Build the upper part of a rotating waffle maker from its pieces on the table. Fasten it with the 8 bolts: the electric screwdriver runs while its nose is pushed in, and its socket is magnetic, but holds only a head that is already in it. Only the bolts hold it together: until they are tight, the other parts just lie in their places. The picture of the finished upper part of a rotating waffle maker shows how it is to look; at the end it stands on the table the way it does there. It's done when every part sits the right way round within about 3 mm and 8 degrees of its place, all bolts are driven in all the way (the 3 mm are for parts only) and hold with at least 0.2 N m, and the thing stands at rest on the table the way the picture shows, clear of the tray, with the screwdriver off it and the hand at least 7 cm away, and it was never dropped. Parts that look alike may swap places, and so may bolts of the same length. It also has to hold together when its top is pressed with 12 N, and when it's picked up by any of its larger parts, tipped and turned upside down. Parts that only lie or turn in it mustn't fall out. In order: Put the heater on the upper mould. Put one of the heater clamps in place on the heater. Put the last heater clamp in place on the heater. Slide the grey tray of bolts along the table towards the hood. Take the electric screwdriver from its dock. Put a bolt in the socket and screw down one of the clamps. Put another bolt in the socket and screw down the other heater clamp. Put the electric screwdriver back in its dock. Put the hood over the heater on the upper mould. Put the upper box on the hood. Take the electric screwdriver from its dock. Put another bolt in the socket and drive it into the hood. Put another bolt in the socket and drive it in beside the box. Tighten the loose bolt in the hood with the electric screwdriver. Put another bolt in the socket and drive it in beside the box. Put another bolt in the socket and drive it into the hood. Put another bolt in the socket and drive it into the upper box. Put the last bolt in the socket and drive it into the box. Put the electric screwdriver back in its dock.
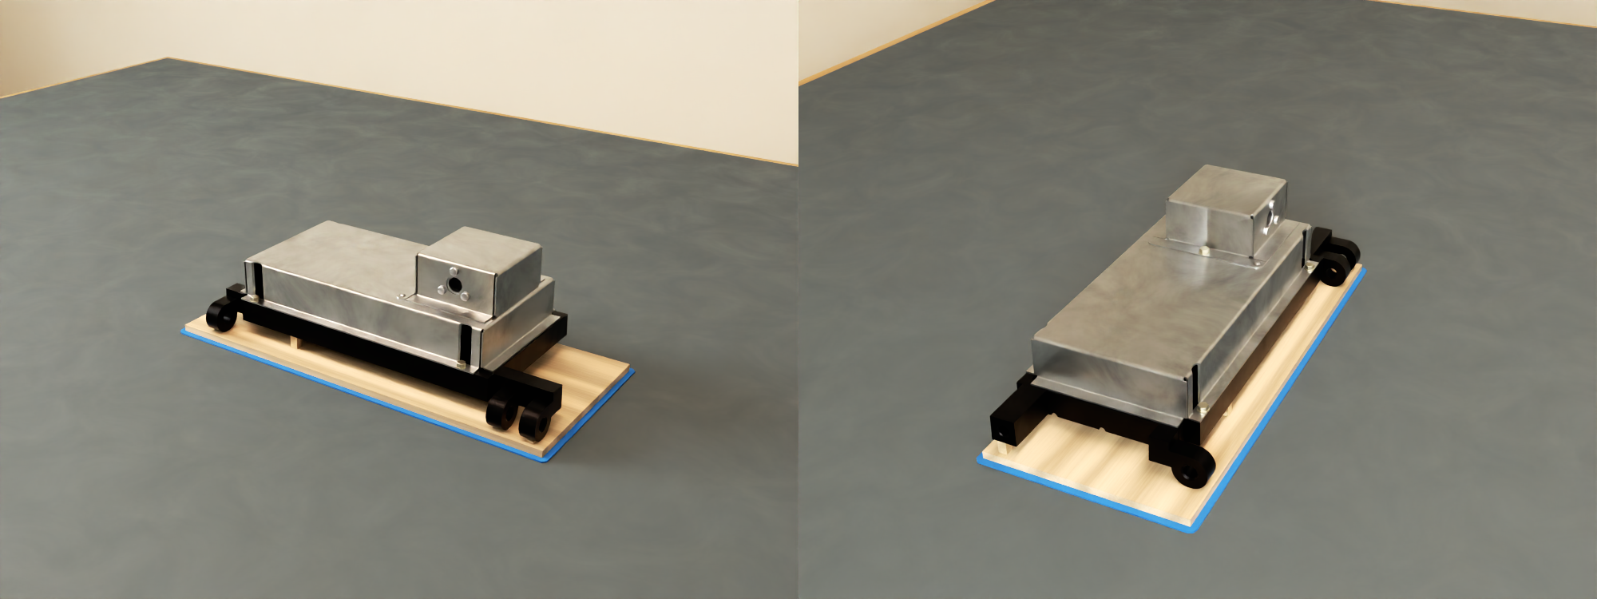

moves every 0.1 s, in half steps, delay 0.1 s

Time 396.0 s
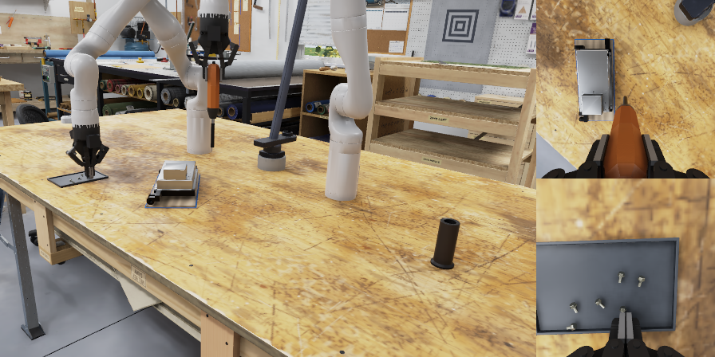C518 R367605567500600500569500572000e402463603 L464526553499600501600500510032e542436545

R490498508
R496496502
R504494494
R508490488
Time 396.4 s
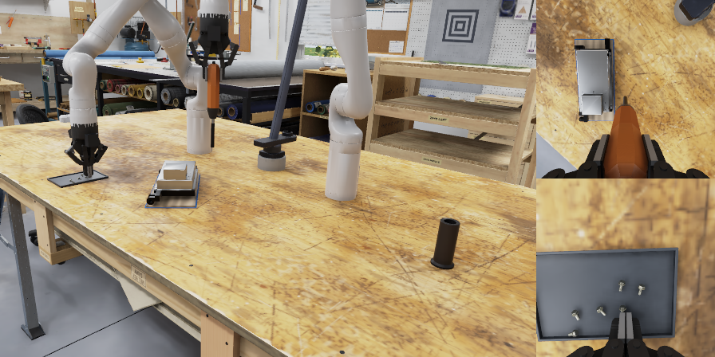C518 R366604568500600500569500572000e401463604 L464526553500600501600500510032e542436545

R507486486500496500500
R502488480500484500500
R499494470500468500500
R495500461500454500500
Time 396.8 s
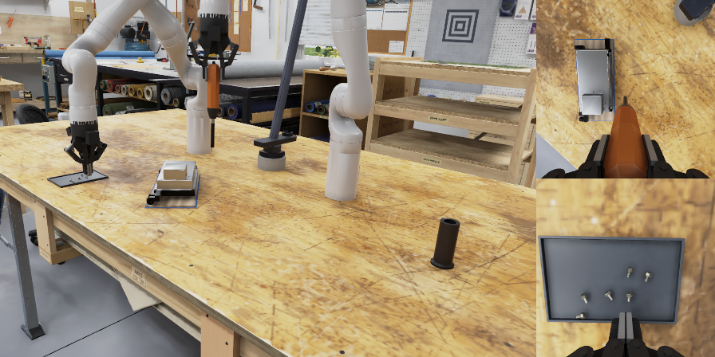C518 R367602564500600500563500577000e402463604 L464526553500600501600500510032e542436545

R491502458500448500500
R491500458500448500500
R492502464500454500500
R495508476500470500500
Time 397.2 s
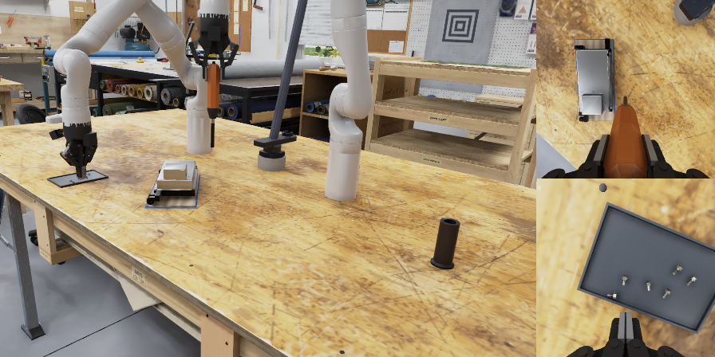C518 R366602556500600500531500595000e399466602 L464526553499600501600500510032e542436545

R494514490500486500500
R492512497
R494510500
R491504499
